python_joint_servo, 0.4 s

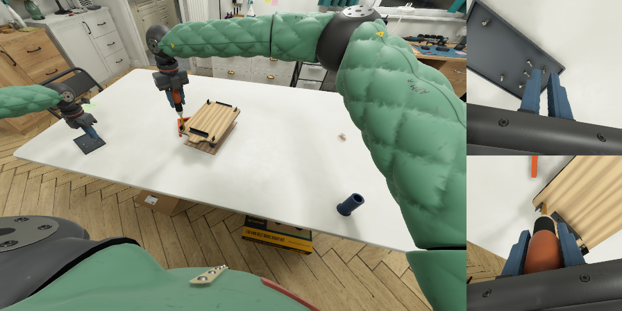R joints 101 -10 -97 78 -77 83 38, 664 388 223, -2 1 -100, 74 -67 -2, 34. L joints 39 96 -58 97 92 -71 3, 548 808 52, 0 0 -100, 0 -100 0, 11. Torso joints 606. Camera 136 29 602, 63 15 -76, 24 -97 1
right.servo_j([1.757, -0.168, -1.700, 1.362, -1.348, 1.442, 0.665])
right.gripper.move(0.034)
left.servo_j([0.687, 1.681, -1.014, 1.702, 1.611, -1.234, 0.044])
left.gripper.move(0.011)
torso.move(0.606)

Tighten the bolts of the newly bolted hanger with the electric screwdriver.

right.gripper.move(0.000)
